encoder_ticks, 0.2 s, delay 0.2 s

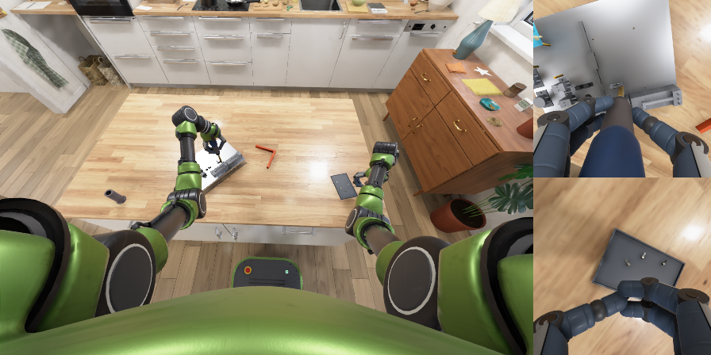R joints 26 26 69 -24 -112 -80, 532 -444 74, 4 28 -96, 71 67 22, 0, tips 0 -4 128, 12 4 130, -12 3 130. L joints 12 31 76 38 -94 112, 667 278 167, 0 0 -100, 46 -89 0, 19, tips 0 17 144, 12 -18 146, -12 -20 147. Torso joints 647. Base. Camera 103 3 876, 50 2 -87, 4 -100 0
2342,2347,2837,1771,776,1139,0,0,-4,128,12,4,130,-12,3,130,2187,2399,2918,2484,982,3324,19,0,17,144,12,-18,146,-12,-20,147,647,0,0,2048

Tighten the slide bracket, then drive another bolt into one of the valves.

2342,2347,2836,1772,778,1140,0,0,-3,127,12,3,129,-12,1,128,2187,2401,2921,2484,979,3327,4,0,-12,128,12,5,136,-12,6,136,648,0,0,2048
